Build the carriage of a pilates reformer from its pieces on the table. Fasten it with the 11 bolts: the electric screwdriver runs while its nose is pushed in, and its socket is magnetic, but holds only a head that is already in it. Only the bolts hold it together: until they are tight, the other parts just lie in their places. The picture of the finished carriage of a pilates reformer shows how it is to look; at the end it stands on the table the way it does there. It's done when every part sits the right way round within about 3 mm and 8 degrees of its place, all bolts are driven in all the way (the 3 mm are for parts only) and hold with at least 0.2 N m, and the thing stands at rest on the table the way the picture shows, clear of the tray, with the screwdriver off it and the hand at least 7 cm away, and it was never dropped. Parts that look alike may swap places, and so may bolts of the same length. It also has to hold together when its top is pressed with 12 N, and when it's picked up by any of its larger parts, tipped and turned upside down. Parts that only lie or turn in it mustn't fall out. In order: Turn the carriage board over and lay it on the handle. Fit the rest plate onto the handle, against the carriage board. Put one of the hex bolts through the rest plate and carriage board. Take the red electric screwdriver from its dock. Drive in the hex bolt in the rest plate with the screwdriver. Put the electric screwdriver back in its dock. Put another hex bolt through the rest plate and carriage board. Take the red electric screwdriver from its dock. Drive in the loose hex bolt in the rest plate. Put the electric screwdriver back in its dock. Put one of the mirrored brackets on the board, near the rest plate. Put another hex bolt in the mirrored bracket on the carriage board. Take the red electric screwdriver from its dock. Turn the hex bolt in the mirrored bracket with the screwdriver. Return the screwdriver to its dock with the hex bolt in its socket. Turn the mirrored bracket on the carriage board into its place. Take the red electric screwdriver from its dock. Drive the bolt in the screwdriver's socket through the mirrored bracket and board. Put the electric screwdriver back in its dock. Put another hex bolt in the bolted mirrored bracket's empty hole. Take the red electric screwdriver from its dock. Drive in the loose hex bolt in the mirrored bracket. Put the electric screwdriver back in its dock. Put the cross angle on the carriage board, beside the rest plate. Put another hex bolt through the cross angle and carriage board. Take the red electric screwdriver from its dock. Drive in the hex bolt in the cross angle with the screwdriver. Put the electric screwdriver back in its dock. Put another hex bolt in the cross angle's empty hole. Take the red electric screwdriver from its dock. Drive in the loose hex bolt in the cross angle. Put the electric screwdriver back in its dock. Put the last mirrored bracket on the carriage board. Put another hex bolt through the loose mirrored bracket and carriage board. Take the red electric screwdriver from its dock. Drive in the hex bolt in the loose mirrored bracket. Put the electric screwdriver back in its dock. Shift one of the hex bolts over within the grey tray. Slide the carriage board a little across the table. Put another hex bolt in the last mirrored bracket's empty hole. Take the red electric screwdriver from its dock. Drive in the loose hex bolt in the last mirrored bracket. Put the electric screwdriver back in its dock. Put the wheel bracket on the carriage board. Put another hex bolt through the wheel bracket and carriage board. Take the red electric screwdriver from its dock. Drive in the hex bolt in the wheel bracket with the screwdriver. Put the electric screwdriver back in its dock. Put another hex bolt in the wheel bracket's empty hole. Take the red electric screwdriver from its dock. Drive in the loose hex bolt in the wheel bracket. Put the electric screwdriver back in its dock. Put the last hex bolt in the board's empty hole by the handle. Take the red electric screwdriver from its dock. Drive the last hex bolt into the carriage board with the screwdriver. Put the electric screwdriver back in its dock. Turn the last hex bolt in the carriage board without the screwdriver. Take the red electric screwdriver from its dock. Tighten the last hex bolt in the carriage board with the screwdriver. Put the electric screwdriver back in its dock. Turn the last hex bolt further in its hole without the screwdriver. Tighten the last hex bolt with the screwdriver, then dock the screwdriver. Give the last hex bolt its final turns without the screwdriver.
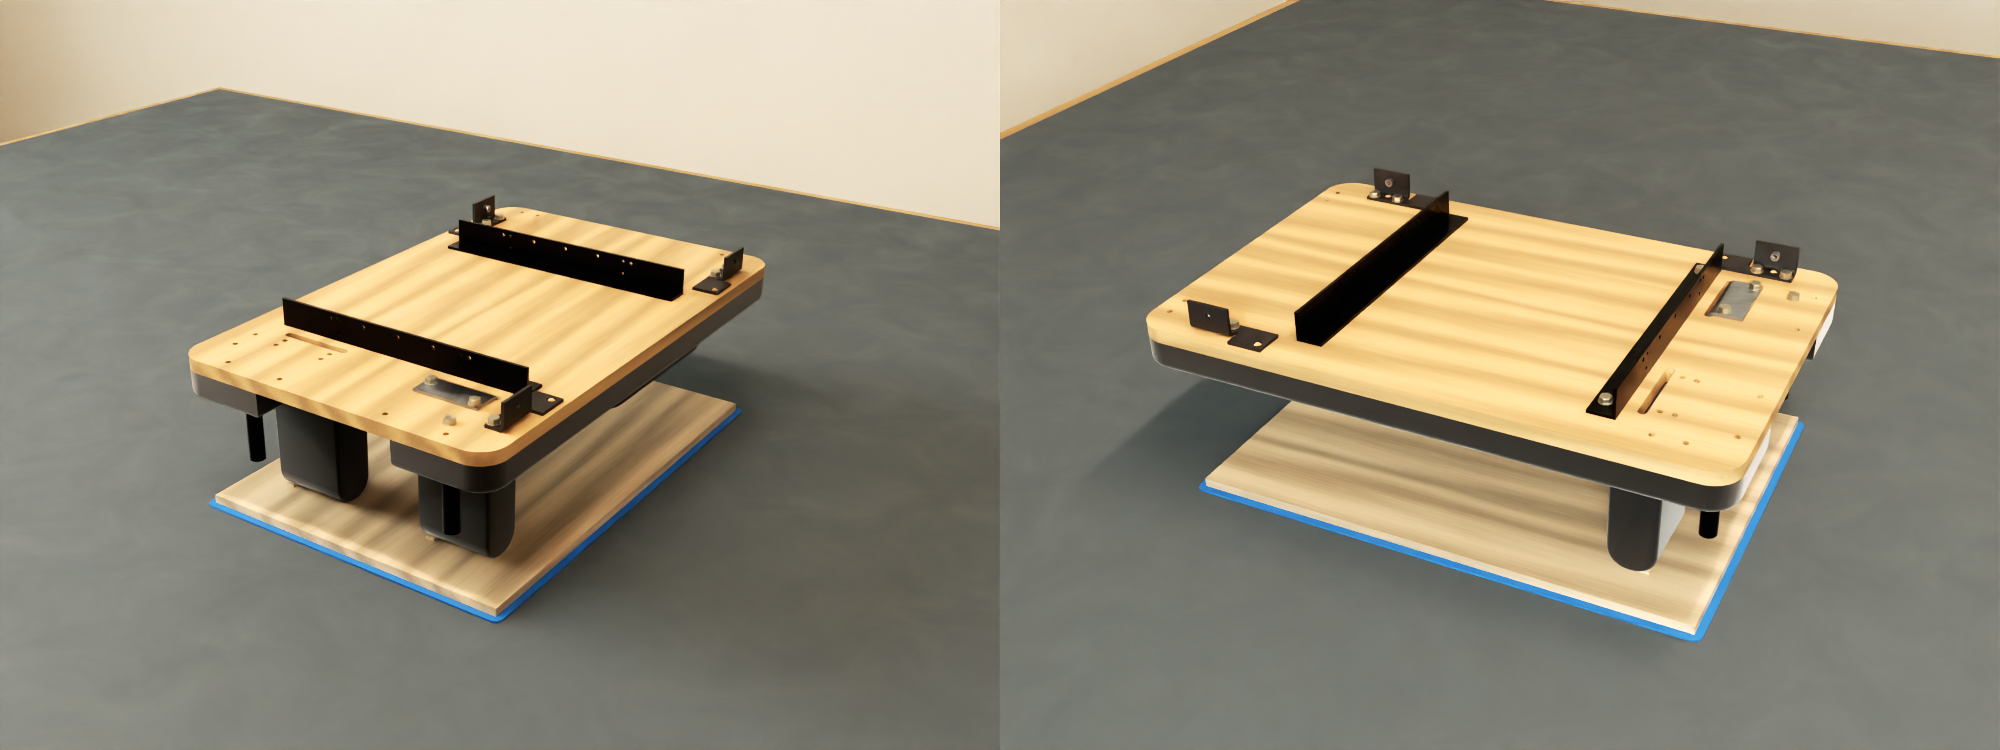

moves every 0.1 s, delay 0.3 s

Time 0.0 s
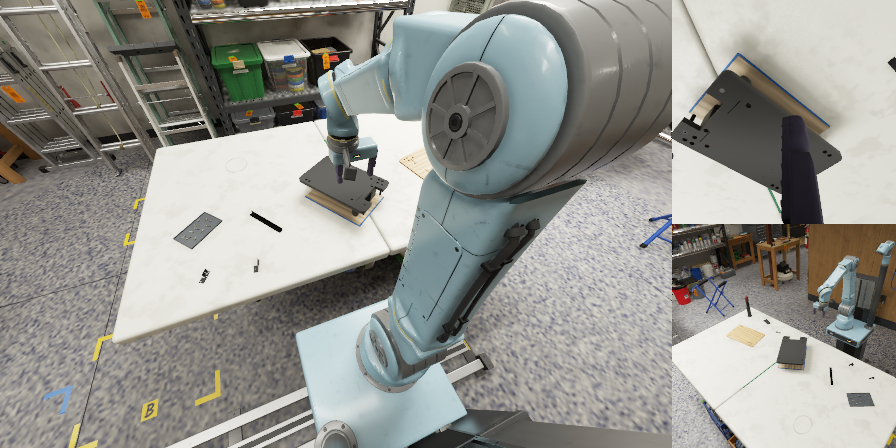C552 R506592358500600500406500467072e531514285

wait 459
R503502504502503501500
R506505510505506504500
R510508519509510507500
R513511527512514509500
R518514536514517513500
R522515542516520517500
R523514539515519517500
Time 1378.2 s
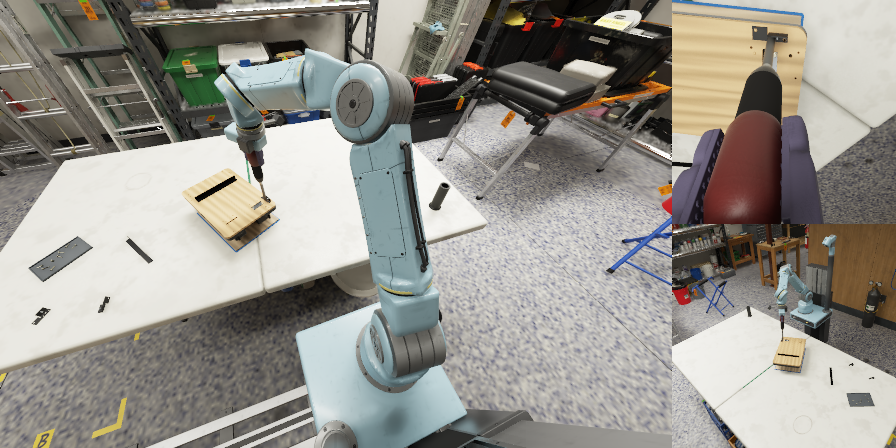C552 R447599387493599509591511459034e515536334

R501499501500495502500
R500499502500494502500
R501500502500494502500
R500500502500494502500
R499500502500494502500
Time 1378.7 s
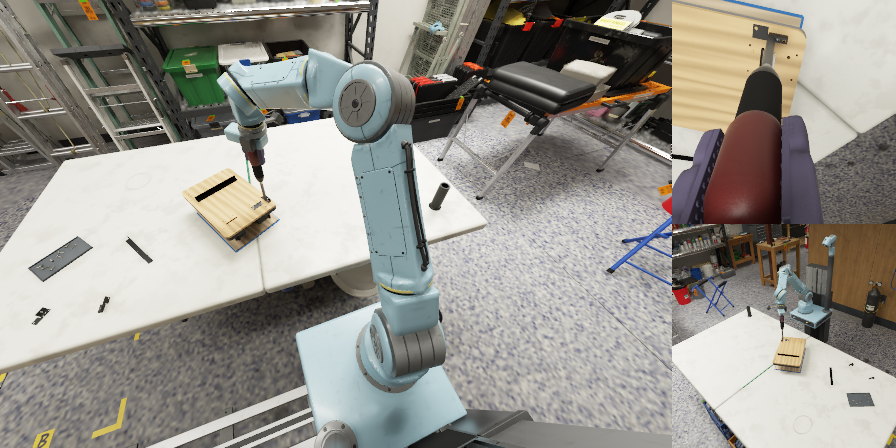C552 R448599388492599508594510469034e516536335

R499501502499494502500
R500501502500494502500
R500500502500494502500
R500500501500494502500
R500500501499494502500
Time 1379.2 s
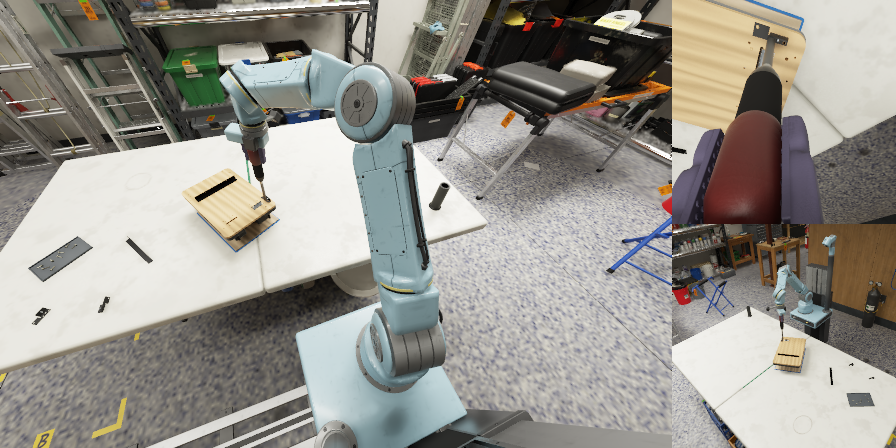C552 R448599389491599507597511480034e517537336

R499500502499494502500
R499500502499495502500
R499500502500494502500
R500500502500494502500
R500501502499494502500
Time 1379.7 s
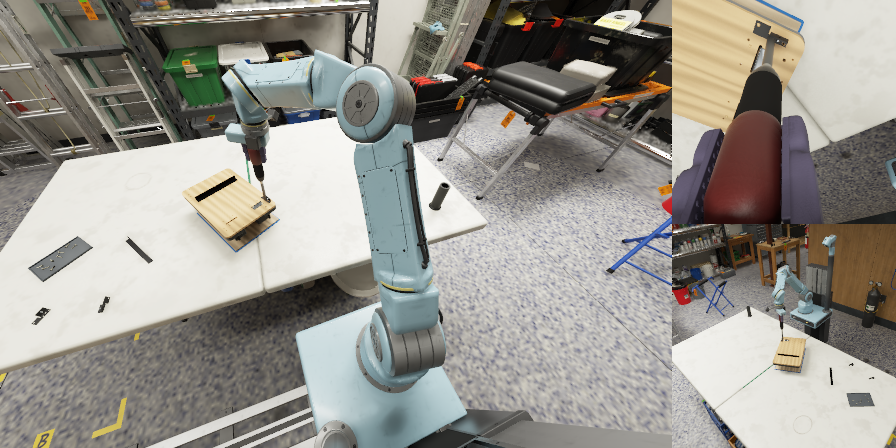C552 R448599389490599506599510490034e517538337

R500501502499494502500
R499501502499494502500
R499500502
hold
R499501500500499502500
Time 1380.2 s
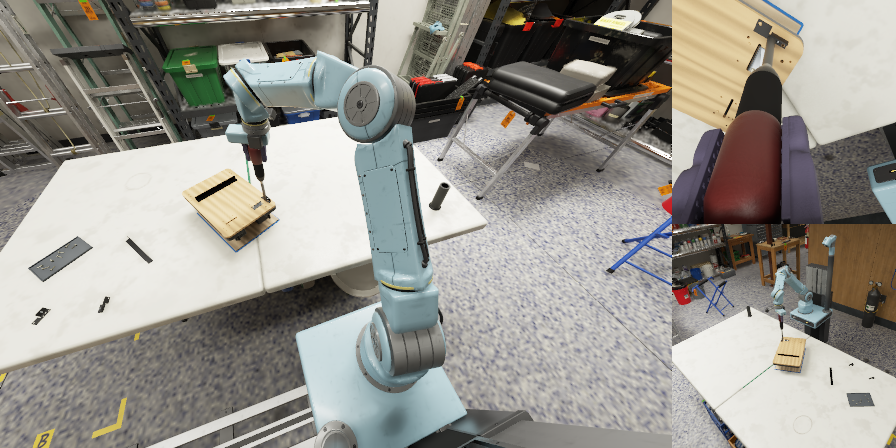C552 R448599390490599505599510502034e518539339

hold
hold
hold
hold
hold
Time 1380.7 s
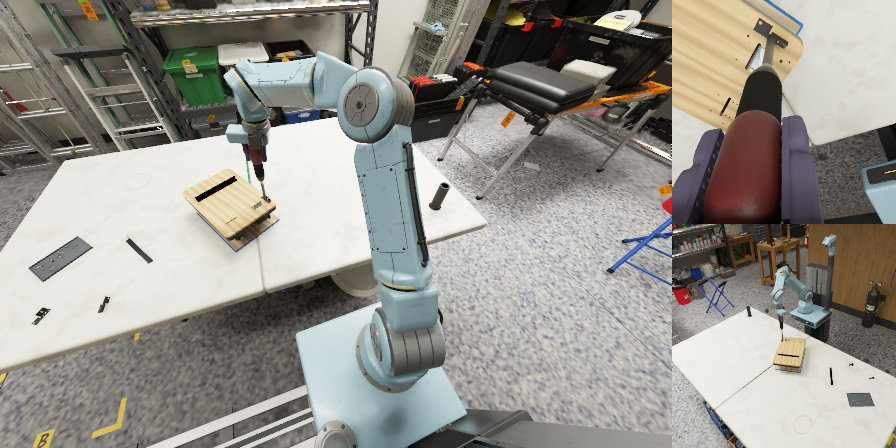C552 R448599391490599504599510504034e518539339

hold
hold
hold
hold
hold
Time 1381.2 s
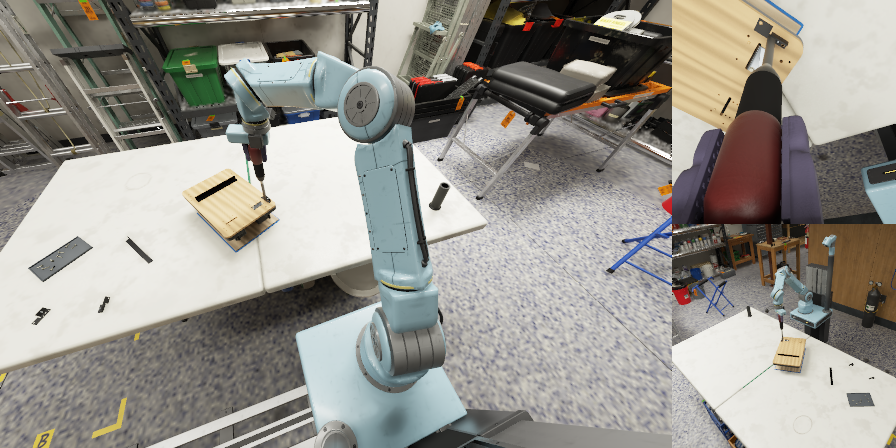C552 R448599391489599504599511504034e518539339

hold
hold
hold
hold
hold
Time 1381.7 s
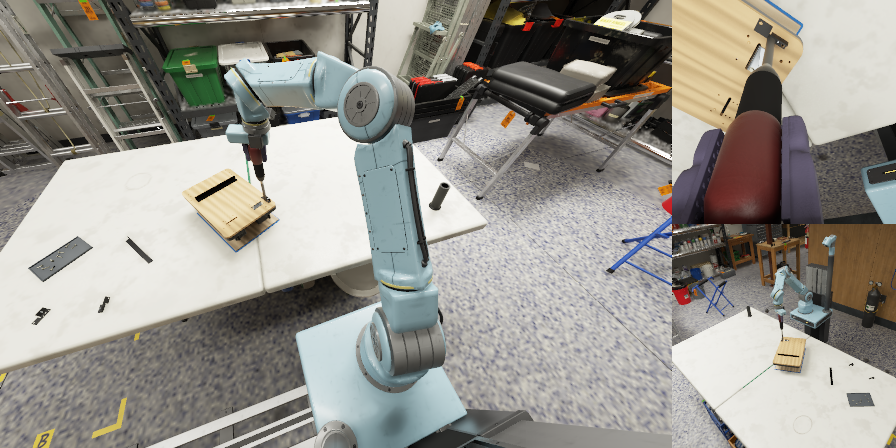C552 R448599391489599504599511504034e518539339

hold
hold
hold
hold
hold
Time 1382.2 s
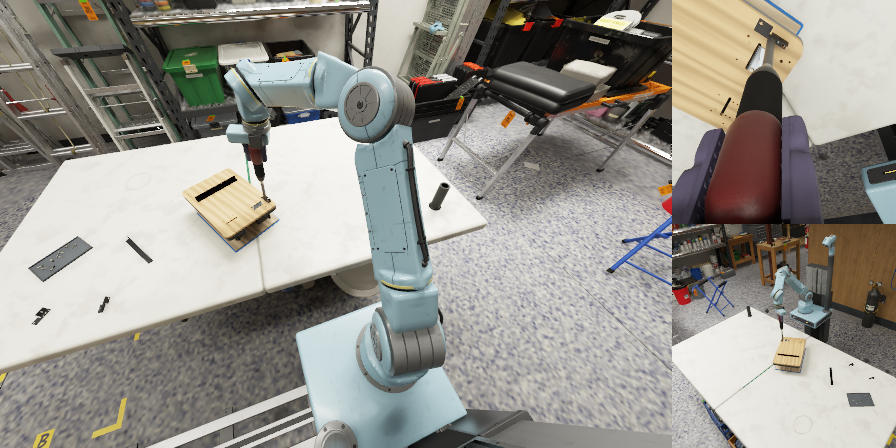C552 R448599391489599504599511504034e518539339

hold
hold
hold
hold
hold
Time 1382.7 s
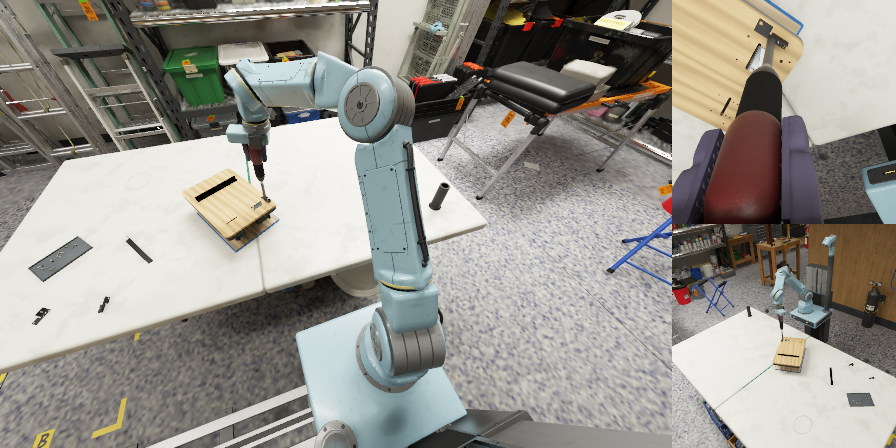C552 R448599391489599504599511504034e518539339

hold
hold
hold
hold
hold
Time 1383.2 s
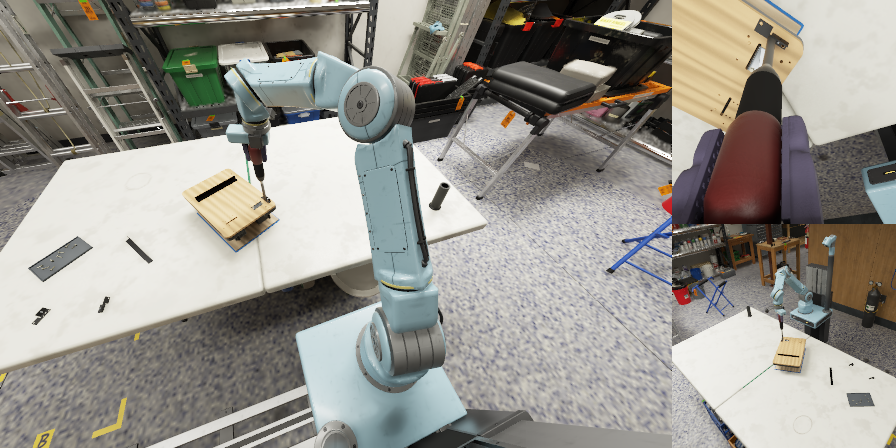C552 R448599391489599504599511504034e518539339

hold
R499500500
hold
hold
hold
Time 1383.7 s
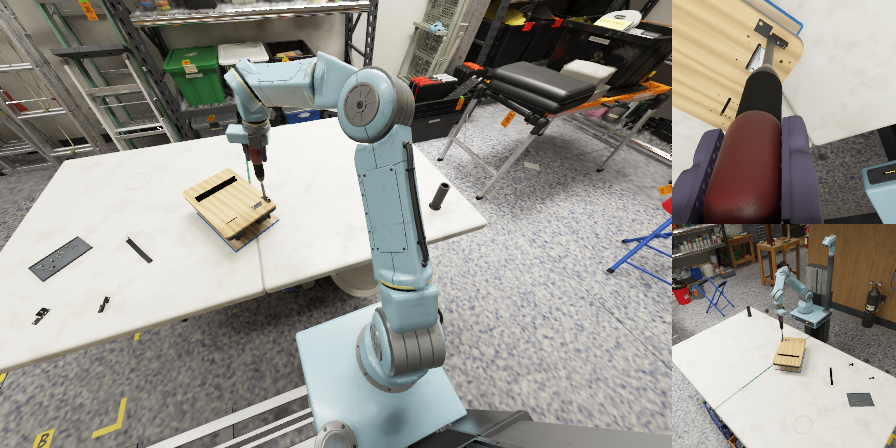C552 R448599391489599505599511504034e518539339

hold
hold
hold
hold
hold
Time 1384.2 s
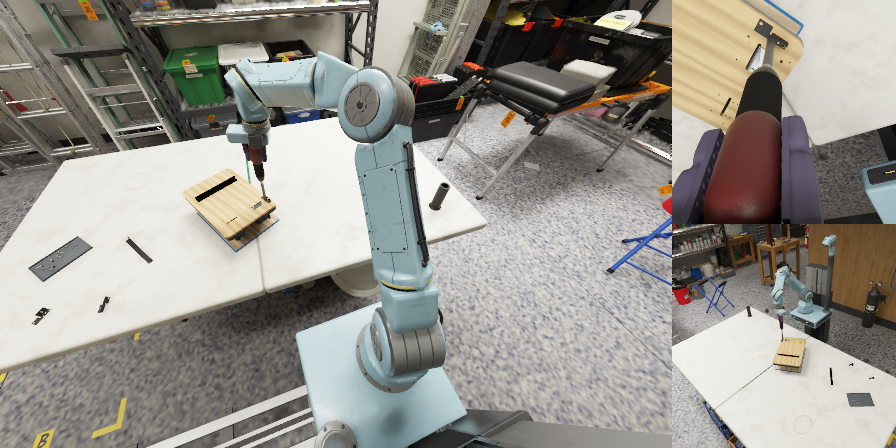C552 R448599391489599505599511504034e518539339

hold
hold
hold
hold
hold
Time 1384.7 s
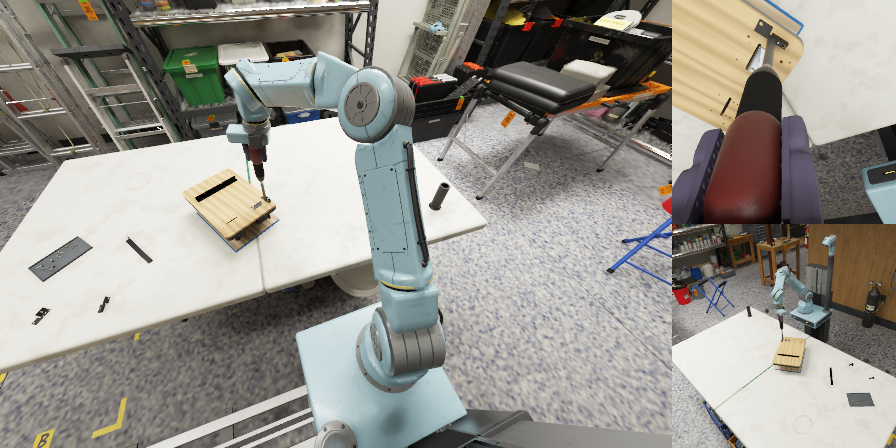C552 R448599391489599505599511504034e518539339

R499500499499508502500
R499500496497527502500
R498500494495543502500e496495493
R497499493494548502500
R496499493494548502500
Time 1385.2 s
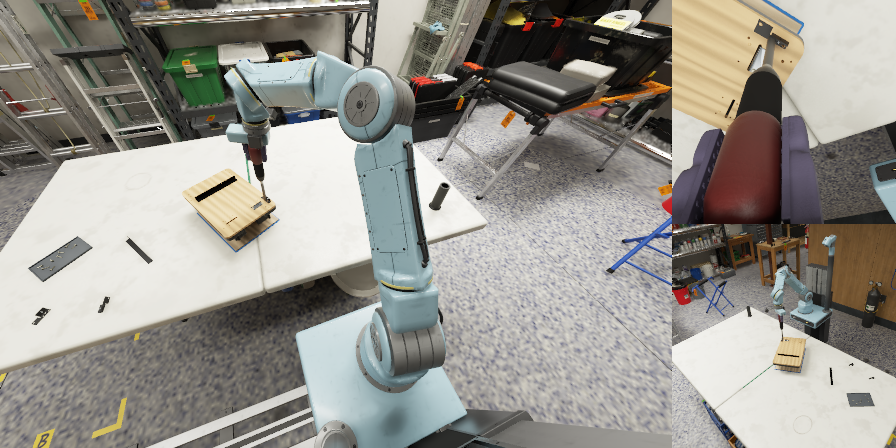C552 R448599390489599505599511493034e518539339

R494499493494549502500
R493499495494549502500
R492499496494549502500
R492499497494549502500
R492499498494549502500
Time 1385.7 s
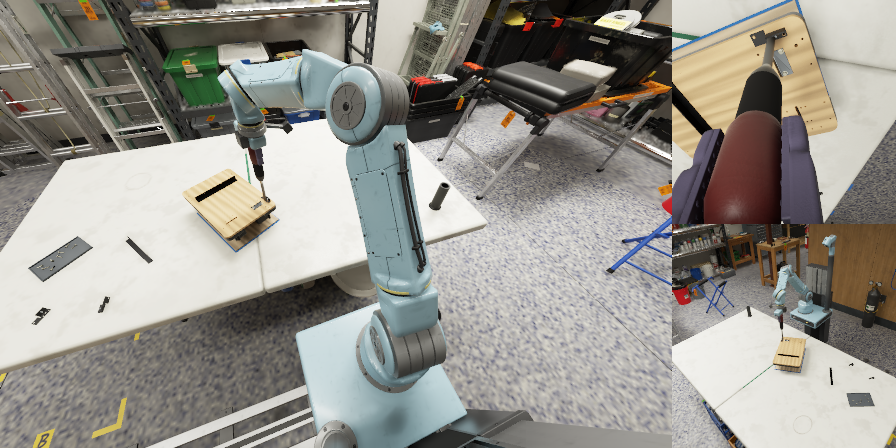C552 R447599387491600504555508417034e513536334

R492499500494549502500
R492499502494549502500
R492499503493548502500e490505502
R493499504493549502500
R495500504494542502500
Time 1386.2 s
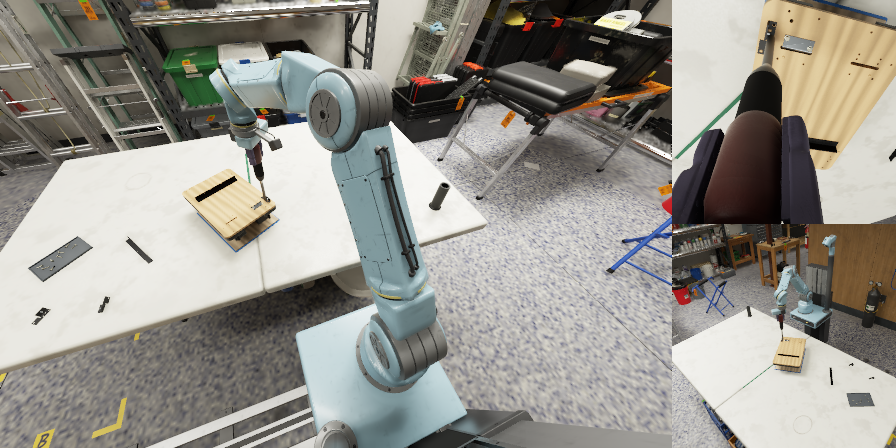C552 R443599386492600502465499406034e506536330

R497500502496521502500
R499500500498506502500
hold
hold
hold
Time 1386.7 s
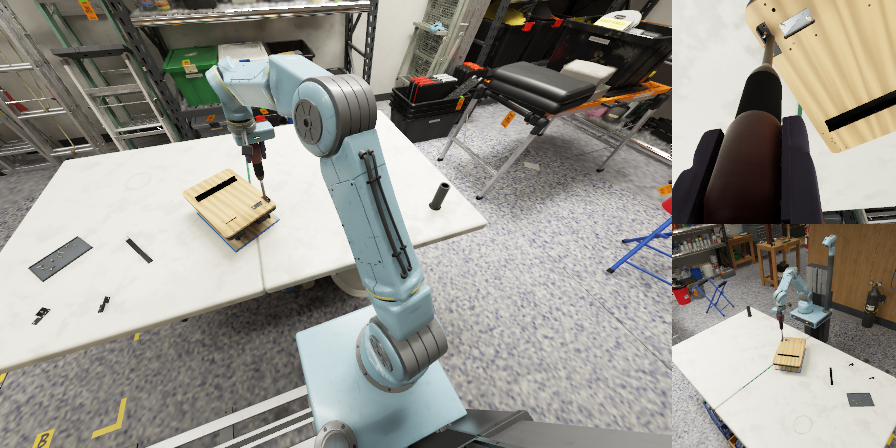C552 R440598388491600501415493448034e501538330

hold
hold
hold
R498501501497509502500
R497501504495529502500
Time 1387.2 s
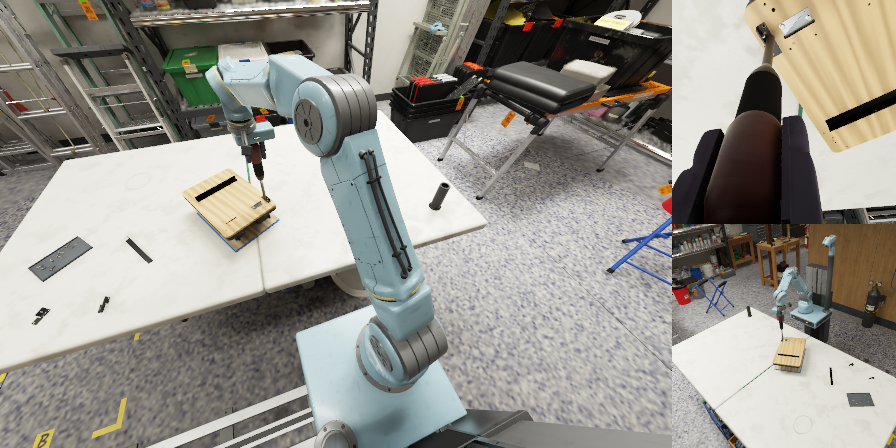C552 R440598388491600501415493448034e501537330

R496501506494543503500
R498500507493547503500
R499500507493549503500
R501500507493549503500
R502500506493550503500
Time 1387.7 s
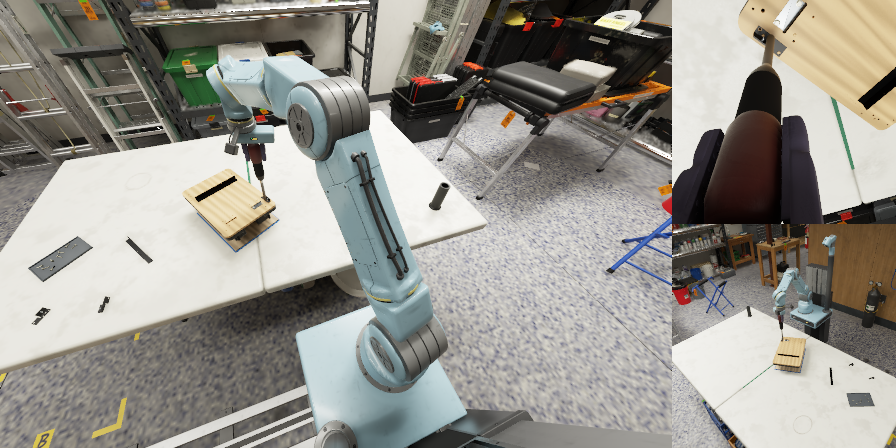C552 R440598390490600500401490493034e499538329

R503500506493548503500
R504500505493549503500
R505501504494549503500
R505501503494549503500e500497496
R507501502494548503500
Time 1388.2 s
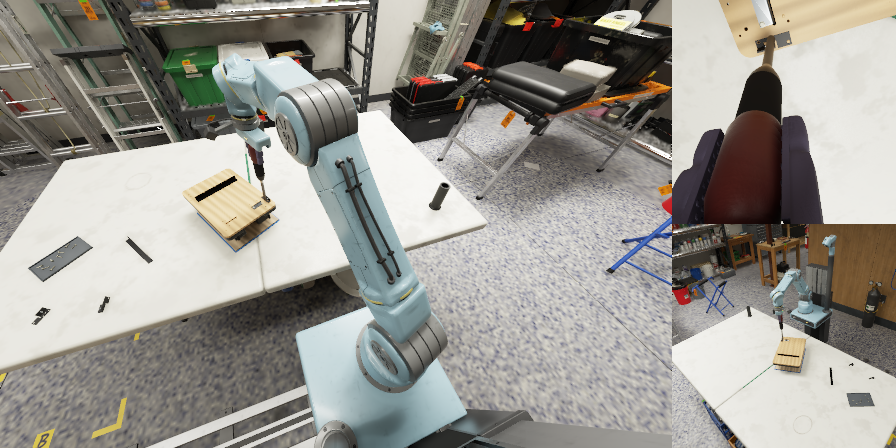C552 R441598393488599500436492576034e495539328

R507501501494549503500
R507502499494549503500
R505502499495540503500
R502501499497520502500
hold
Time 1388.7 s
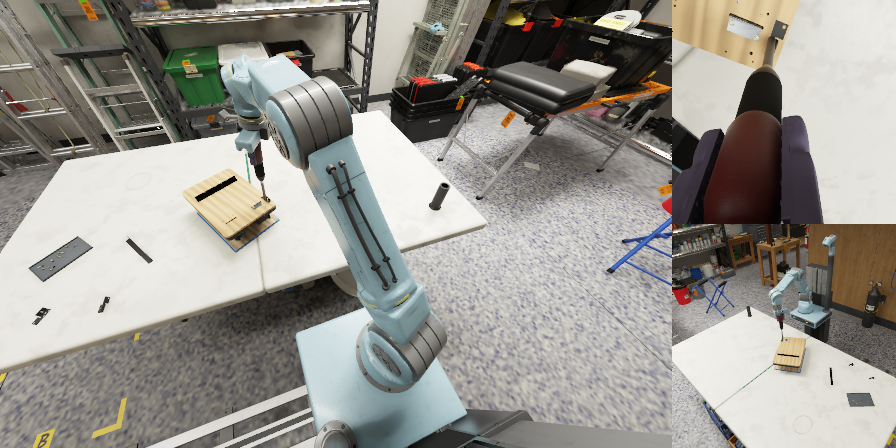C552 R444599394487599503524500597034e493538324

hold
hold
hold
hold
hold
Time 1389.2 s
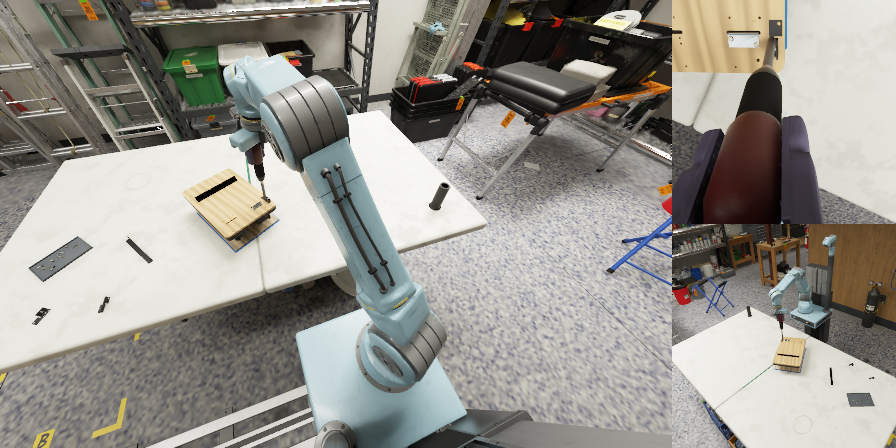C552 R446599394487599503549504587034e491537322

hold
R500500500499499502500
R500501501499497502500
R499501501499495501500
R499501501499494501500
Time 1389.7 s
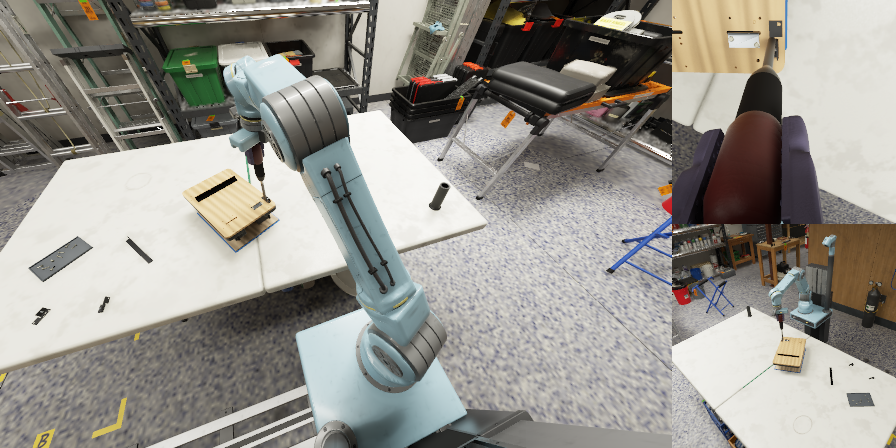C552 R446599394487599503549504587034e492537322

R499501501499494501500
R499501501499494501500
R499501501499494501500
R500501501499494501500
R499501501499494501500
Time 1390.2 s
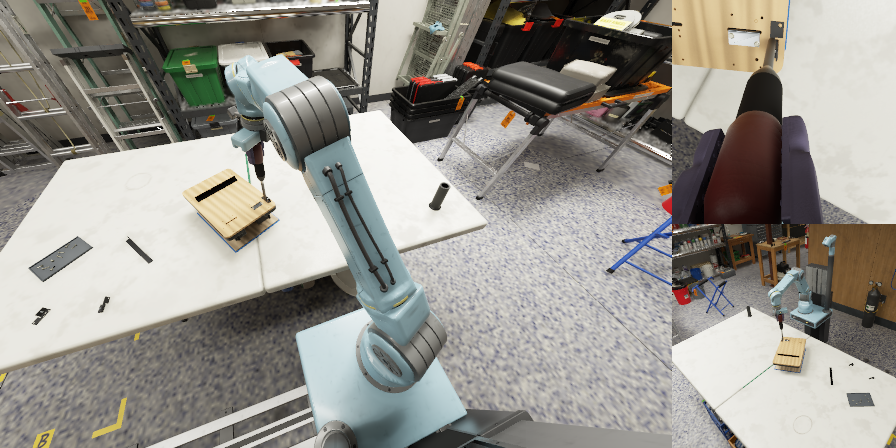C552 R445599395486599502541504591034e492538323

R499500501499494500500
R499500501499494500500
R500500501499494501500
R500501501499494500500
R499500500499495500500
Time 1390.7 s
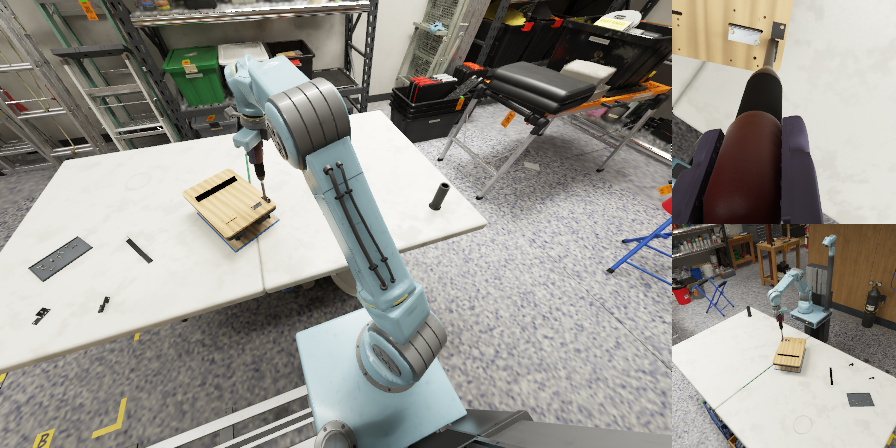C552 R445599395486599501530504595034e492539325

R499501500499494499500
R499501500499494500500
R499501501499494500500
R499501501499494500500
R500501501499495500500
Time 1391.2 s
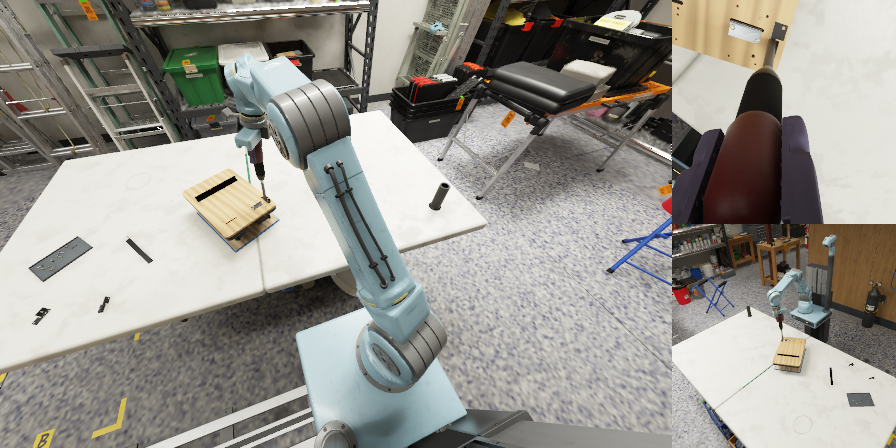C552 R444599396486599499520504598034e492539326

R500501501499494500500
R499502501499494500500
R499501501499494499500
R499501501500494499500
R499501501500494499500
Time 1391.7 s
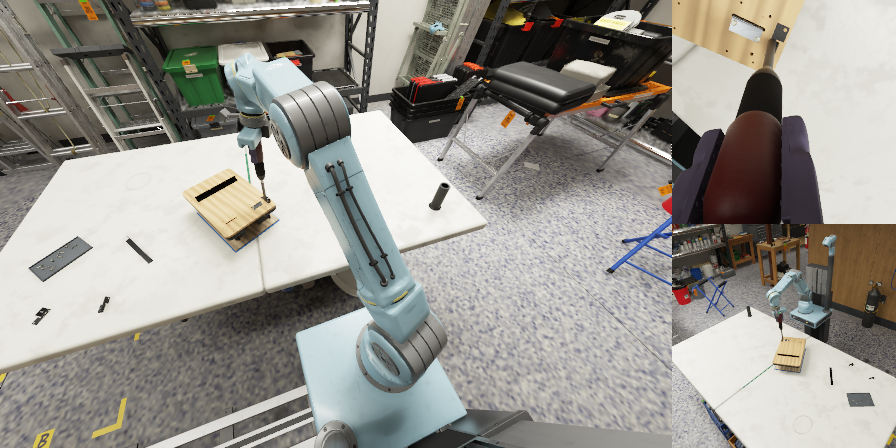C552 R444599396486599497509504600034e493541328

R499501501500494500500
R499501502500495500500
R499501501500495499500
R499501501500494499500
R499501501500494500500
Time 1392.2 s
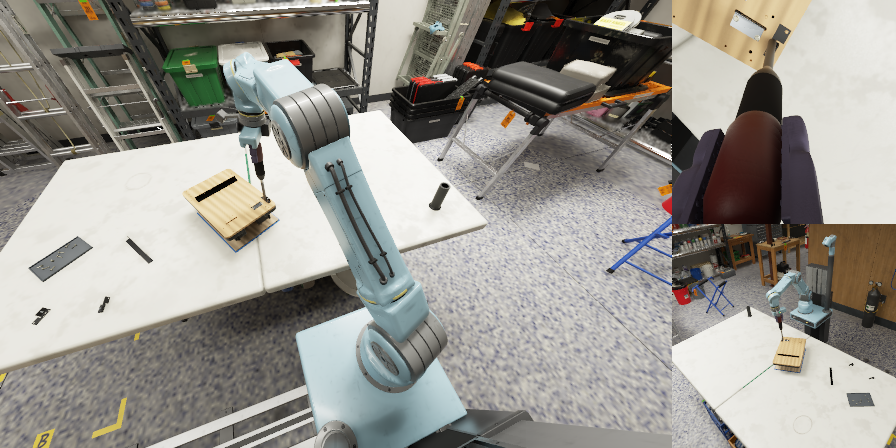C552 R443599397486599496498504600034e492542330

R500501501500494500500
R499501500500494499500
R499501500500495499500
R499501500500494499500
R499501500500494499500
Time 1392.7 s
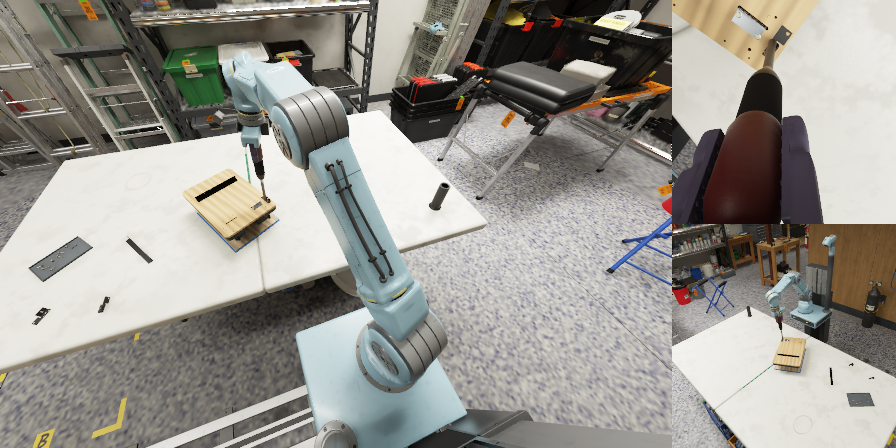C552 R442599397487599494487504599034e492543331

R499501501500494499500
R500501501500494500500
R500501501500494500500
R499501501500494499500
R499501501500495499500
